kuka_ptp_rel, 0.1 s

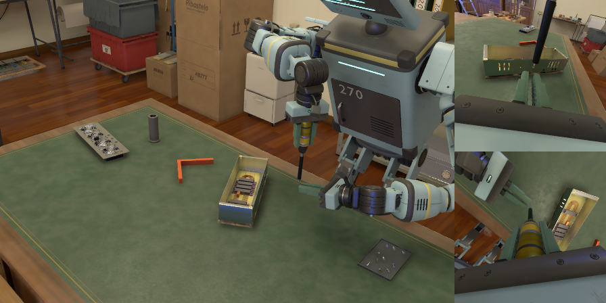R joints 131 3 -98 78 -73 87 10, 500 45 264, 0 0 -100, 89 -46 0, 33. L joints 52 37 -43 97 115 -44 105, 500 65 115, 18 -96 -20, -98 -17 -4, 8. Torso joints 422. Base. Camera 1550 775 918, -62 -62 -48, -71 70 2

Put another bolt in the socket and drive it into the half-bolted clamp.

R: PTP_REL {A1 -0.12, A2 3.11, A3 -0.27, A4 3.44, A5 -0.56, A6 -0.46, A7 0.27}
R: GRIP(0.4)
L: PTP_REL {A1 0.90, A2 2.18, A3 -0.85, A4 1.37, A5 -3.31, A6 0.17, A7 -0.07}
L: GRIP(18.1)
